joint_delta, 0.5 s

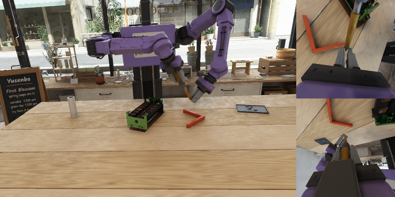R joints 90 15 91 79 -37 -88 121, 478 89 209, -27 47 -84, -62 -75 -22, 30. L joints 130 30 9 110 24 -41 87, 433 176 77, -10 -60 -79, -97 -14 22, 12. Torso joints 724. Base. Camera 1412 -186 475, -93 12 -35, 14 99 -6

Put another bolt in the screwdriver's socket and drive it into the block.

R534519500507529469513470 L568500430481486426527499 B500500500
